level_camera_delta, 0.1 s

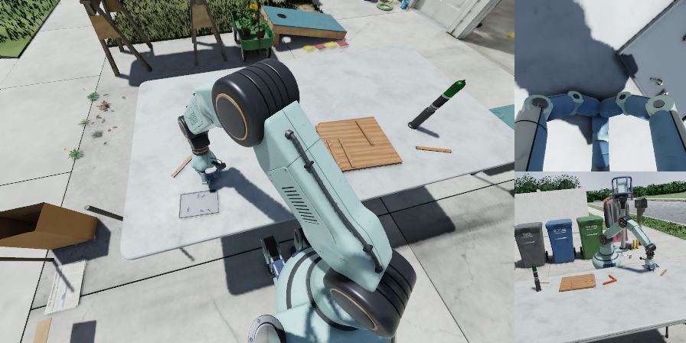R -200 648 305, 0 95 -32, -85 -16 -49, 0, tips 0 -9 133, 6 3 131, -7 5 133. Base. Head -14 62. Camera 650, 0 88 47, 100 0 0

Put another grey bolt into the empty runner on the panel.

R500500499500500500499t500504497i498498500m504495496 E499499
